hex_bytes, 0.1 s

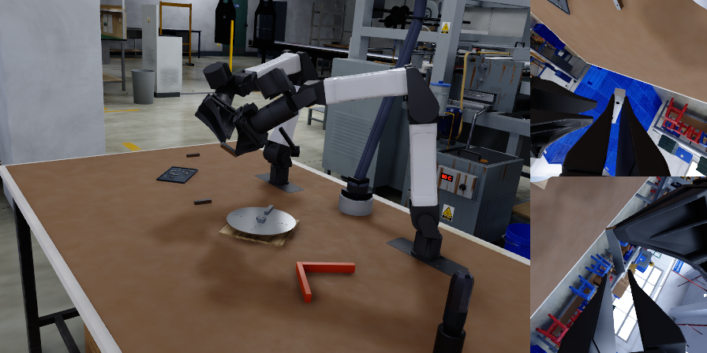R -84 310 1242, -9 36 -93, 57 -75 -34, 20. L -44 333 1210, -77 56 30, -9 37 -92, 10. Camera 531, 2 31 95, 100 -6 0

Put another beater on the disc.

7F680279B8017F17F3BA2800800800800800800FFF
